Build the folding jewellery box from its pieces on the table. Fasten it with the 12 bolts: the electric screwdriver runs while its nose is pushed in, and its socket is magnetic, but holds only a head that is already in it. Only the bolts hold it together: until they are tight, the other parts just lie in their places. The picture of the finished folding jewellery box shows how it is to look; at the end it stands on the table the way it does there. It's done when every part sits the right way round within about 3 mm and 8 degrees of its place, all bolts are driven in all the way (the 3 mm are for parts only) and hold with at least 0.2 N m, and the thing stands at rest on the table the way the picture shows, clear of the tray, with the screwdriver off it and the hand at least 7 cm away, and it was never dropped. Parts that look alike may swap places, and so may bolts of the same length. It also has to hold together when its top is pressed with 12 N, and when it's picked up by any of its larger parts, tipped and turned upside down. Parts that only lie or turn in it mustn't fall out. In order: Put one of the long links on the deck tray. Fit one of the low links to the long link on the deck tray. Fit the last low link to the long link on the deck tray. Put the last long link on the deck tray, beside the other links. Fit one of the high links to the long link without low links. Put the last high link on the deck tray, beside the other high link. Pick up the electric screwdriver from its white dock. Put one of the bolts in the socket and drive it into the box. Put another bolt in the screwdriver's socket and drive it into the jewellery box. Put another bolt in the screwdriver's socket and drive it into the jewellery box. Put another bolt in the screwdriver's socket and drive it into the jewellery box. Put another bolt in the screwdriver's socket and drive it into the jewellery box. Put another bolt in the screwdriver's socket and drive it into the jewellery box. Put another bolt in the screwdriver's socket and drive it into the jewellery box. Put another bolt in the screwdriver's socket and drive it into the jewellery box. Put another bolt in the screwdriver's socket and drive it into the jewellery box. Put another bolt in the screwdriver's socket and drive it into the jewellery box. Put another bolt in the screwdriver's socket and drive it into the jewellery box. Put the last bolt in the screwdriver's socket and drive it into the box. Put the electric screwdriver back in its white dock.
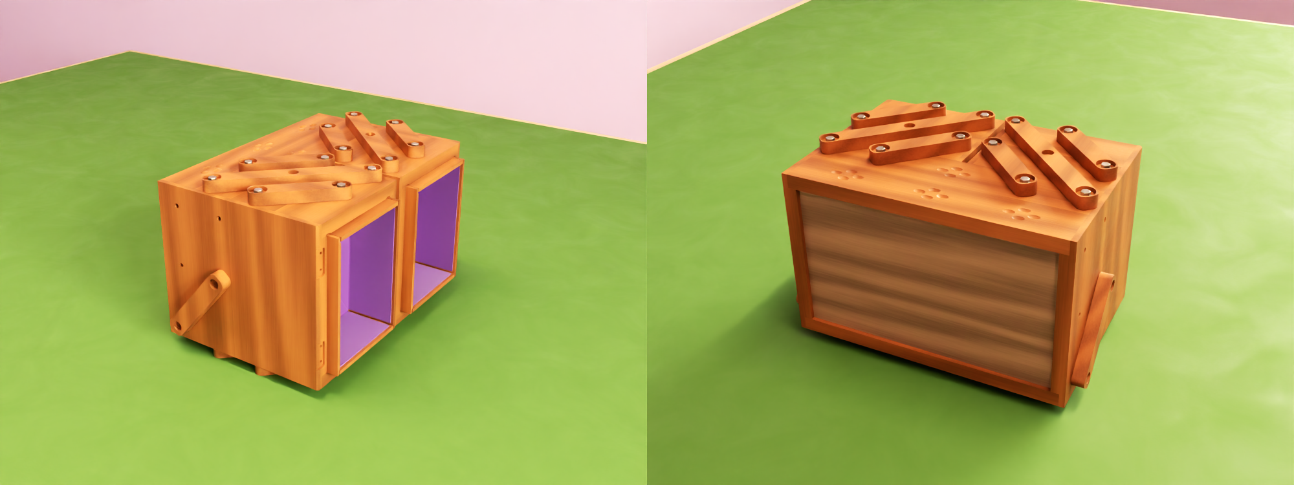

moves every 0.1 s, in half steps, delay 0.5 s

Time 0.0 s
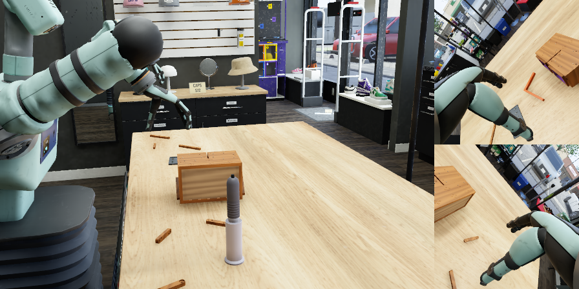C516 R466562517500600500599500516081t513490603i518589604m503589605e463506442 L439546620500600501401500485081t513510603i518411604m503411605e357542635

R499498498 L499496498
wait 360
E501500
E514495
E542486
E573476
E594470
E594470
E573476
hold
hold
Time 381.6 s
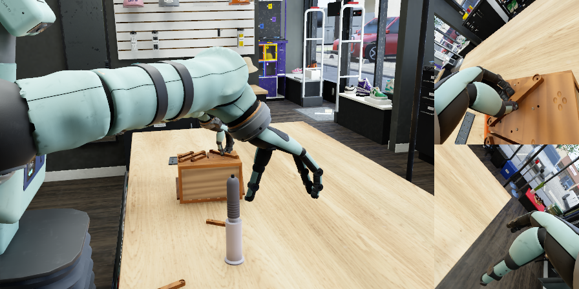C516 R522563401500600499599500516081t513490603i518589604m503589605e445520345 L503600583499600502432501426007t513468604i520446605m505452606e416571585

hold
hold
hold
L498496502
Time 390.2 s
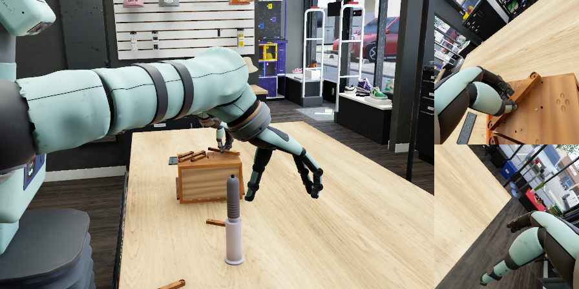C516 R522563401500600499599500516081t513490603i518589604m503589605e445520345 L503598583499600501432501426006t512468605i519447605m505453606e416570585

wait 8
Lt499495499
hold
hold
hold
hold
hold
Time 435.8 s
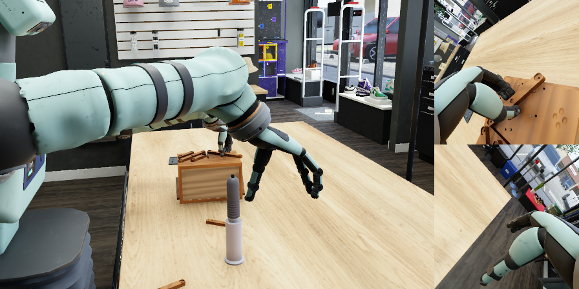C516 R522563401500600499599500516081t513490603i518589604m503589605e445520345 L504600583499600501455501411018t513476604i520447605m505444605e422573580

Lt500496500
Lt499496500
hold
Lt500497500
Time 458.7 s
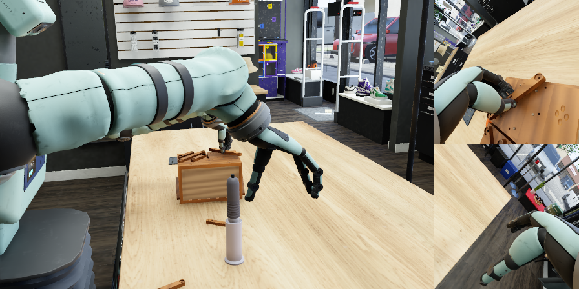C516 R522563401500600499599500516081t513490603i518589604m503589605e445521345 L503598583499600501451500413004t512464604i520448605m506446605e421575580

L496498499500506500500
L494498499500506500500
L495498497500506500500
L496496497
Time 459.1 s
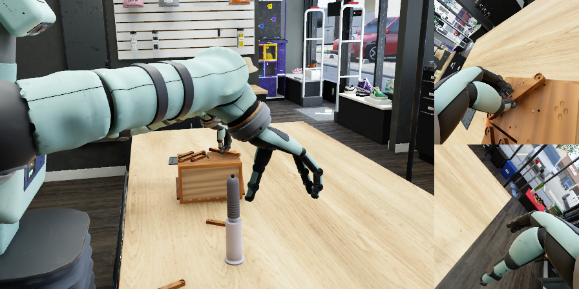C516 R522563401500600499599500516081t513490603i518589604m503589605e445521345 L502598583499600501447500415004t512464604i520448605m506446605e420575581

L496496499500502500500
hold
hold
hold
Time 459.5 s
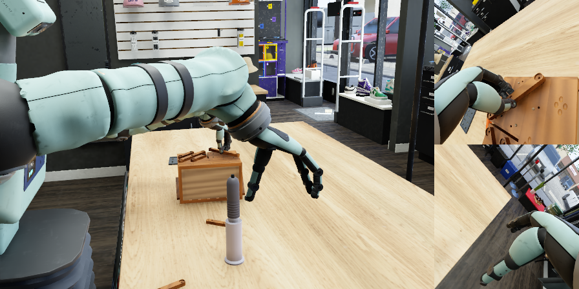C516 R522563401500600499599500516081t513490603i518589604m503589605e445521345 L502598582499600501443500418004t512464604i520448605m506446605e418575582

L498496500
hold
hold
hold
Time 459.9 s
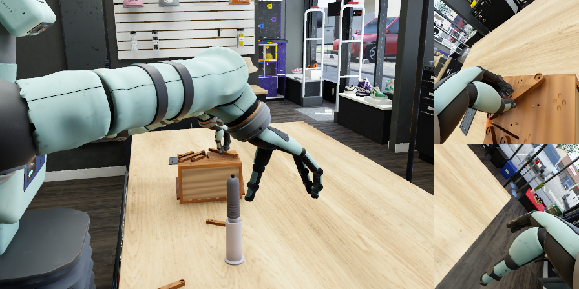C516 R522563401500600499599500516081t513490603i518589604m503589605e445521345 L502598582499600501442500418004t512464604i520448605m506446605e418575582

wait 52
Li500501500
hold
hold
hold
hold
hold
hold
hold
hold
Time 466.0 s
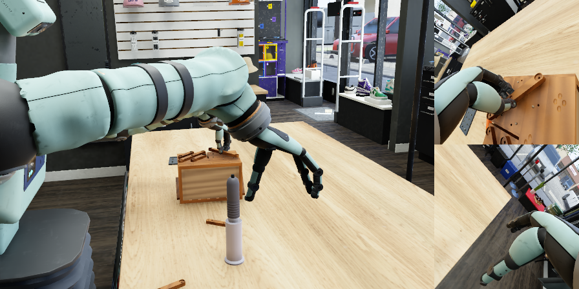C516 R522563401500600499599500516081t513490603i518589604m503589605e445521345 L502598582499600501442500418004t512464604i521448605m506446605e418575582

Lt501498499
hold
Li499502500
hold
hold
Lt500497499
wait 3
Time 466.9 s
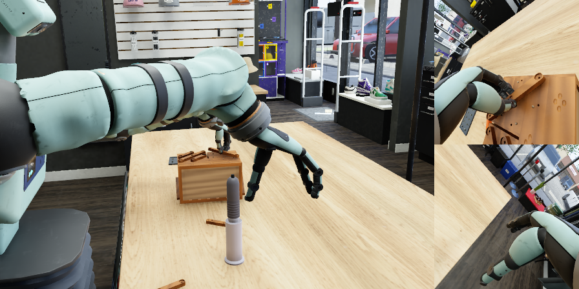C516 R522563401500600499599500516081t513490603i518589604m503589605e445521345 L502598582499600501442500418005t512464604i520448605m506446605e418575582

hold
hold
hold
hold
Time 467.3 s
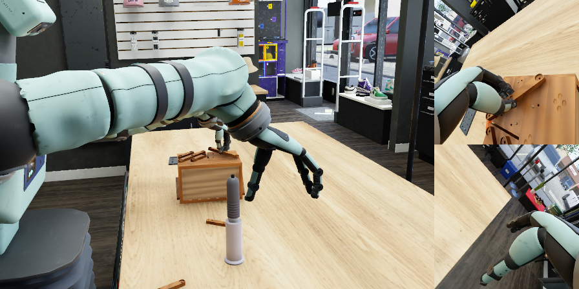C516 R522563401500600499599500516081t513490603i518589604m503589605e445521345 L502598582499600501442500418004t512464604i520448606m506446605e418575582

hold
hold
Li500502499
hold
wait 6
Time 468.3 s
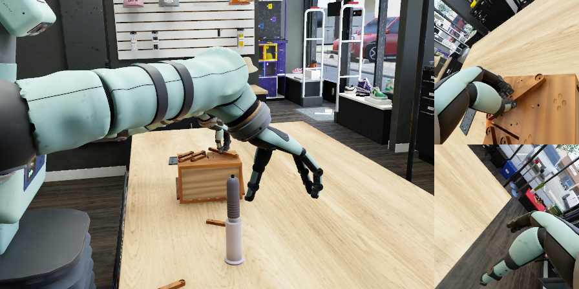C516 R522563401500600499599500516081t513490603i518589604m503589605e445521345 L502598582499600501442500418004t512464604i520448605m506446605e418575582

hold
hold
hold
Lt500497499
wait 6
L498496500500500498500
L496498499501498496500
hold
L498498500502496498500
L498498500502496498500
L496498497501498496500
L496500497501498496500
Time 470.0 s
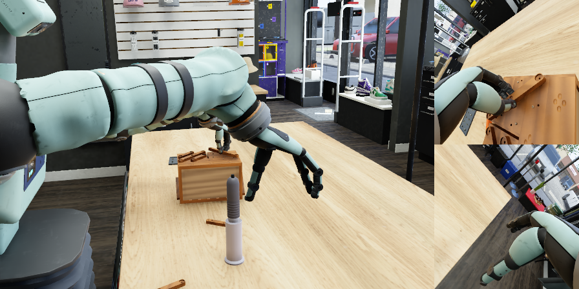C516 R522563401500600499599500516081t513490603i518589604m503589605e445521345 L502598582499600501442501418004t512464604i520449605m506446605e418575582

L498502500
L498500500500498500500
hold
hold
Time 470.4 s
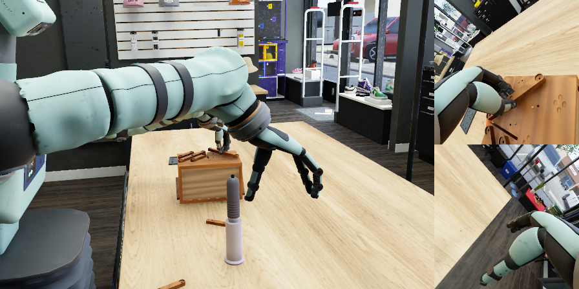C516 R522563401500600499599500516081t513490603i518589604m503589605e445521345 L502599582501600503444503417004t512464604i520449605m506446605e417575582

hold
hold
hold
hold
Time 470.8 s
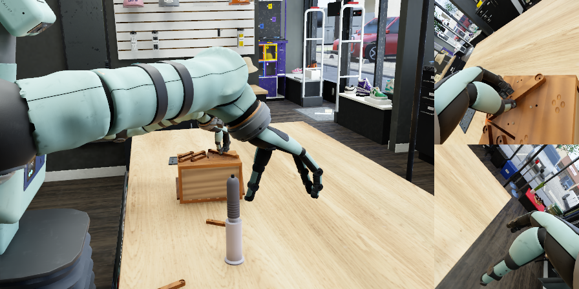C516 R522563401500600499599500516081t513490603i518589604m503589605e445521345 L501599582502600503446504416004t512464604i520449605m506446605e417576582

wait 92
L498498500
hold
L498500500500502500500
hold
hold
L496498499
Lt500499500i500501500m500501500
Lt500501500i500501500m500501500
L498496500i500499500m500499500
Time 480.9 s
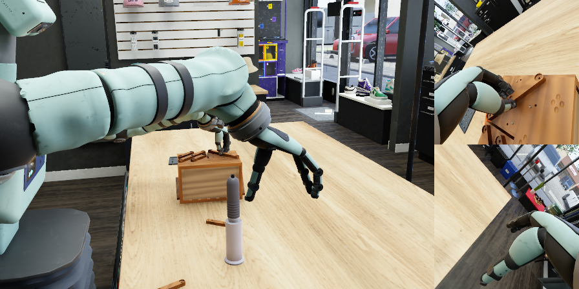C516 R522563401500600499599500516081t513490603i518589604m503589605e445521345 L502600582502600503445504417004t512464604i520449605m506446605e417576582

Lt500502500i500498500m500498500
Lt500502500i500497500m500497500
Lt500503500i500497500m500497500
Lt500513500i500492500m500491500
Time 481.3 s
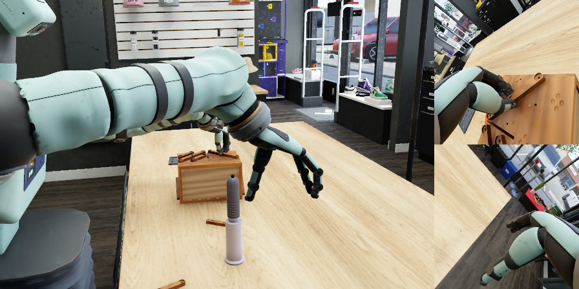C516 R522563401500600499599500516081t513490603i518589604m503589605e445521345 L501600582502600503445504417005t512465604i520448605m506446605e417576582

Lt501514500
Li500496500m500496500
Lm500501500
Lm500503500
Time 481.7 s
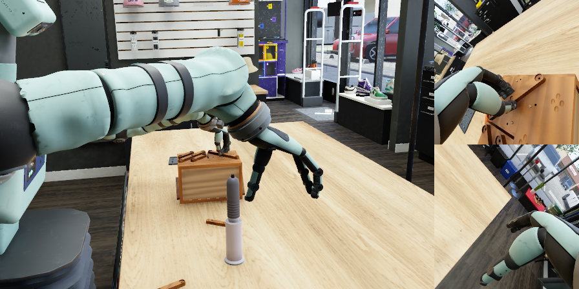C516 R522563401500600499599500516081t513490603i518589604m503589605e445521345 L501600582502600503445504417010t512467604i520446605m506444605e417576582

hold
hold
hold
hold
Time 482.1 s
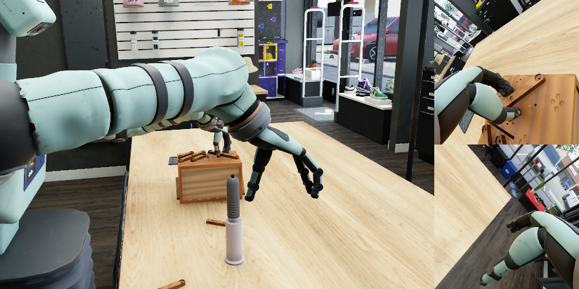C516 R522563401500600499599500516081t513490603i518589604m503589605e445521345 L501600582502600503445504417029t513481604i520439605m506438605e417576582

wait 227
L498494500
L498482500
L496470499
L496462499
L498460500
L498468500
L496478499
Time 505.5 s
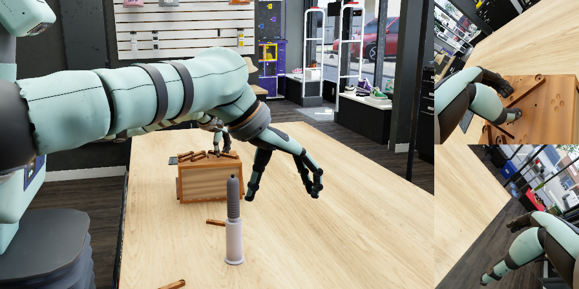C516 R522563401500600499599500516081t513490603i518589604m503589605e445521345 L502599582502600503445503417029t513481604i520440605m506440605e417576582

L496486499
hold
hold
hold
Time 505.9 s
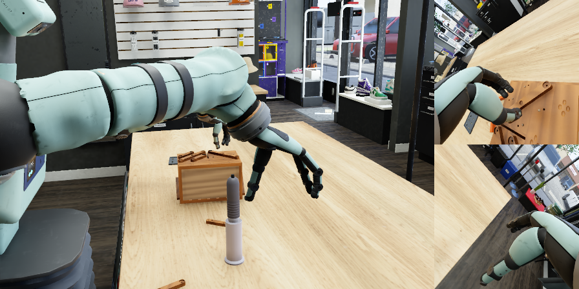C516 R522563401500600499599500516081t513490603i518589604m503589605e445521345 L501591582502600503445504417029t513481604i520440605m506440605e419573583

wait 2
Lt500501500i500499500
Lt500505501i499494501m499505498
Lt500514502i497484502m499515487
Lt500523500i495479500m499523471
Lt500524498i494479497m500518466
Li495486497m501507475
Lm501500486
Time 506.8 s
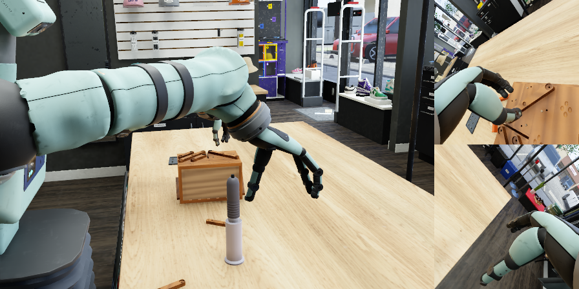C516 R522563401500600499599500516081t513490603i518589604m503589605e445521345 L501590582502600503445504417029t513481604i520439605m506440605e419572583

Lm500500493
Lm500501496
hold
hold
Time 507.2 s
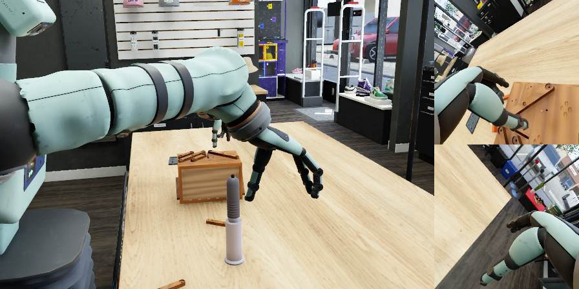C516 R522563401500600499599500516081t513490603i518589604m503589605e445521345 L501590582502600503445504417053t512505604i515415605m505463573e419572583

hold
hold
L497494493500502500500
L494490478500510500500
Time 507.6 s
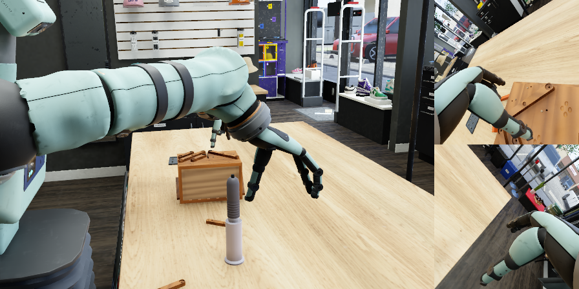C516 R522563401500600499599500516081t513490603i518589604m503589605e445521345 L501590582502600503445504417060t512510603i513412604m505463562e419572583

L490486461500518500500
L486480442500526500500
L484478427500532500500t500498501i500501500
L482478421500536500500
L481482416500538502500t500495501i500503501
L479488414498538502500t500492502i500503501
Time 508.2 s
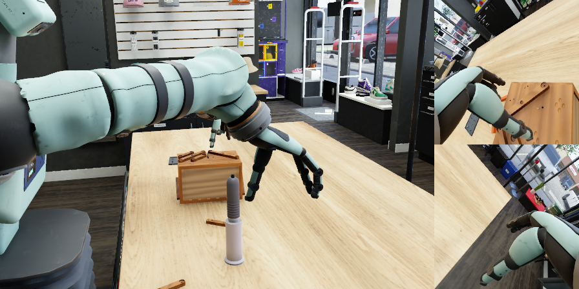C516 R522563401500600499599500516081t513490603i518589604m503589605e445521345 L500589577502600503439504421060t512510603i513412604m505463562e419572583

L477494414498536502500t500485502i500510502m500500498e513514486
L477500414498536502500t501474501i501522502m500500497
L479504412500538502500t501476500i501522501
L480506410500538502500t502471495i502527497m500500497
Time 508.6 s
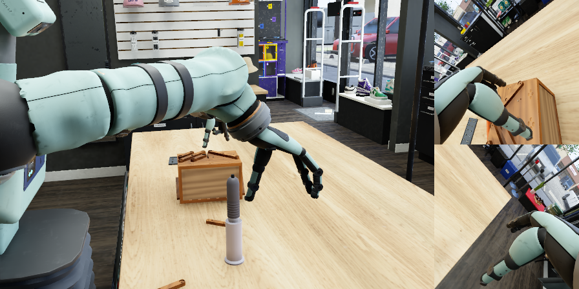C516 R522563401500600499599500516081t513490603i518589604m503589605e445521345 L497585560503600503420504440055t512508604i513416606m505463562e419572583

L479508412498538502500t500510499i499489498m500500502e520526472
L481512412498538502500t499514499i498487498m500500503
L481516414500538500500t499505500i498498499
L481518416500536500500t500500499i500503499
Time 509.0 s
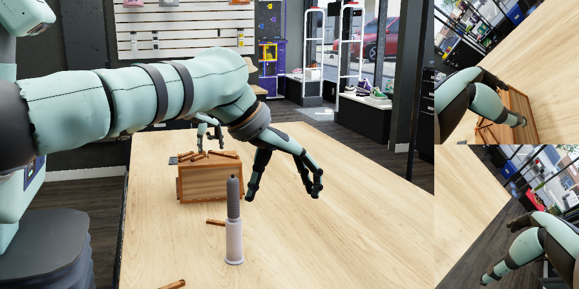C516 R522563401500600499599500516081t513490603i518589604m503589605e445521345 L493585541503600502407504465022t513485606i514436608m505463560e422575580

L479518416498536502500t500504500i500497500e521534459
L478520418498538502500
L478524420500538500500t500502500i500498499
L480526420500536500500t500502500i500498500
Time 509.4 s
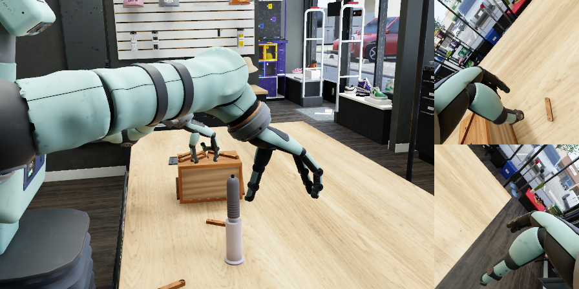C516 R522563401500600499599500516081t513490603i518589604m503589605e445521345 L489588521503600502400503493026t513487605i512433606m505464562e426580574

L482528421498536502500i500499500
L482530421498538502500i500498500e506536450
L480534418500538500500
L480540420500536500500
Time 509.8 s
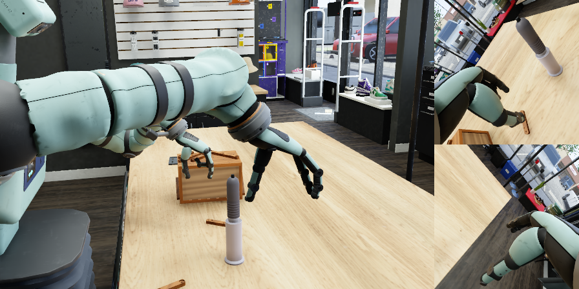C516 R522563401500600499599500516081t513490603i518589604m503589605e445521345 L485593505502600501402502517030t513490605i512431606m505463562e430585567

L481544423498534500500
L481548427498532500500
L480554428500532500500
L484556429500532500500
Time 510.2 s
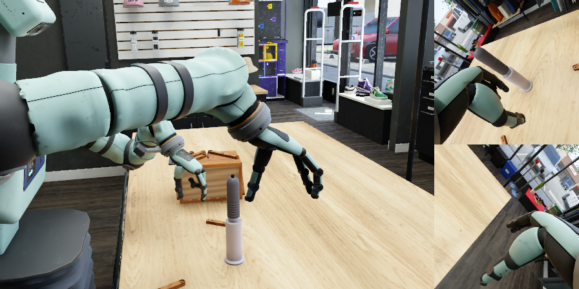C516 R522563401500600499599500516081t513490603i518589604m503589605e445521345 L481600487501600500411501545031t513490605i512431606m505463562e432592557

L485556434498528500500
L487552444498524500500
L488542459500522500500
L490530471500516500500
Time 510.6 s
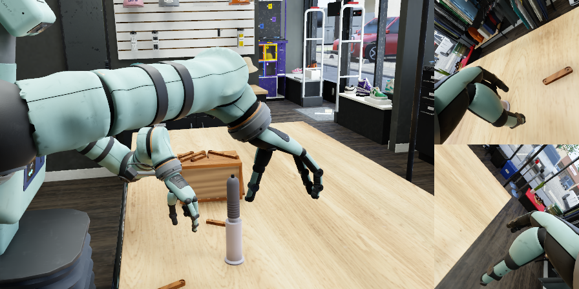C516 R522563401500600499599500516081t513490603i518589604m503589605e445521345 L477612467501600501427501569031t513491605i513430605m505463562e432599544

L493518482498508500500
L495506493
hold
hold
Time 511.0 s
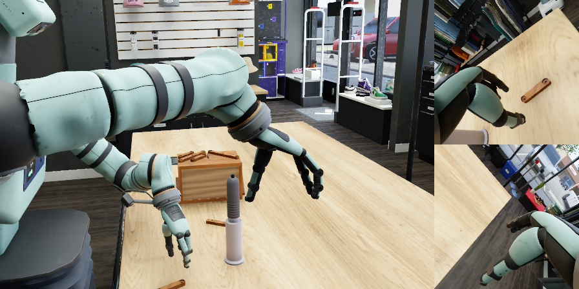C516 R522563400500600500599500516081t513490603i518589604m503589605e445521345 L474624454501600501442500582031t513491605i513430605m505463562e432603537

hold
hold
hold
hold
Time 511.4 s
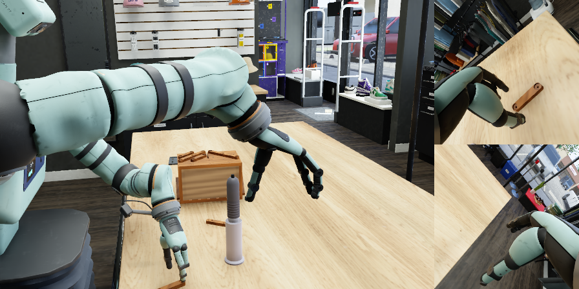C516 R522563401500600500599500516081t513490603i518589604m503589605e445521345 L474627451501600500445501584031t513491605i513430605m505463562e431604535

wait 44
L497502493
L494508478e497508477
L493516474
L492522478
L493522482e507494493
L498516489
L503506495e515488499
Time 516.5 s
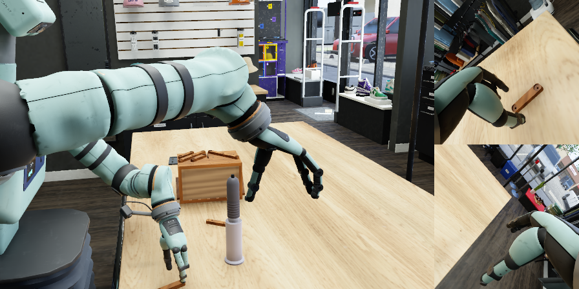C516 R522563401500600500599500516081t513490603i518589604m503589605e445521345 L473628449501600500445501584031t513491605i513430605m505463562e431604533

L504498493
L504494493500500500500
L504490493
L503488495
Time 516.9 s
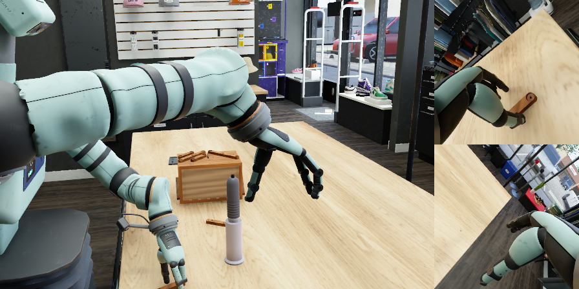C516 R522563401500600500599500516081t513490603i518589604m503589605e445521345 L473633445501600500445501584031t513491605i513430605m505463562e431604531

L503488495
L503490495
L504492493
L504492493
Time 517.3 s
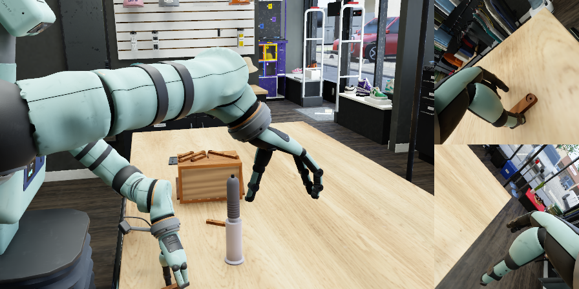C516 R522563401500600500599500516081t513490603i518589604m503589605e445521345 L474633443501600500445500584031t513491605i513430605m505463562e434603530

L504492493
L503488495
L500482498
L500480510
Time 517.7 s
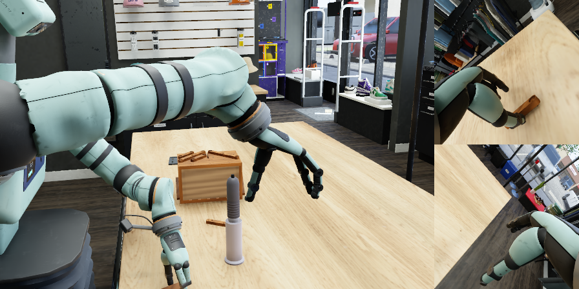C516 R522563401500600500599500516081t513490603i518589604m503589605e445521345 L475631441501600500445500584031t513491605i513430605m505463562e435602528

L500482529
L500486539
L499494536
L499498524
